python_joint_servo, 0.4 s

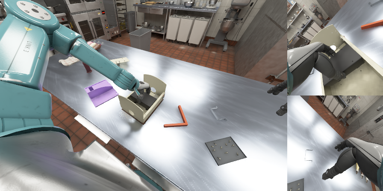R joints 97 50 -71 99 63 -81 46, 609 -260 244, 0 0 -100, 100 0 0, 96, tips 15 -9 124, 21 103 125, 4 103 125. L joints -49 130 32 127 35 -44 98, 489 239 78, 0 -2 -100, -99 10 0, 70, tips 15 -4 125, 21 -89 126, 5 -89 126. Torso joints 229. Base. Head 32 49. Camera 168 41 520, 56 35 -75, 53 -85 0
right.servo_j([1.702, 0.878, -1.237, 1.724, 1.100, -1.407, 0.809])
right.gripper.move(0.096)
right.move_thumb(0.015, -0.009, 0.124)
right.move_index(0.021, 0.103, 0.125)
right.move_middle(0.004, 0.103, 0.125)
left.servo_j([-0.859, 2.272, 0.563, 2.214, 0.612, -0.769, 1.718])
left.gripper.move(0.070)
left.move_thumb(0.015, -0.004, 0.125)
left.move_index(0.021, -0.089, 0.126)
left.move_middle(0.005, -0.089, 0.126)
torso.move(0.229)
base.move(0.000, 0.000, 0.000)
head.move(0.553, 0.849)

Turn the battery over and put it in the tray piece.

right.servo_j([1.701, 0.879, -1.237, 1.726, 1.100, -1.407, 0.809])
right.move_thumb(0.015, -0.010, 0.123)
left.servo_j([-0.922, 2.273, 0.577, 2.195, 0.551, -0.774, 1.750])
left.gripper.move(0.055)
left.move_thumb(0.017, -0.028, 0.123)
left.move_index(0.021, -0.073, 0.125)
left.move_middle(0.005, -0.080, 0.125)
head.move(0.551, 0.849)
